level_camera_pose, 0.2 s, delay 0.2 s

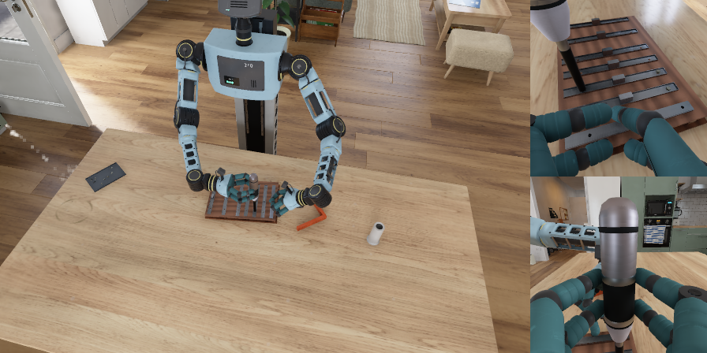R -51 998 762, 98 -1 -21, -21 0 -98, 25, tips 18 -21 131, 19 21 130, -19 21 130, -19 -21 130. L 23 1110 789, -76 57 31, 38 0 93, 0, tips 2 -1 132, 19 -13 105, -19 -13 106, -19 13 106. Base. Camera 1166, 0 77 64, 100 1 0
R487750440598499479479500402025t500500500i500500500m500500500r500500500 L506777447424557531538500593000t500500500i500500500m500500500r500500500 B500500500

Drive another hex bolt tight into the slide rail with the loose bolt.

R487751440598499479479500402010t500520492i501469485m501469485r501531485 Lt500500499
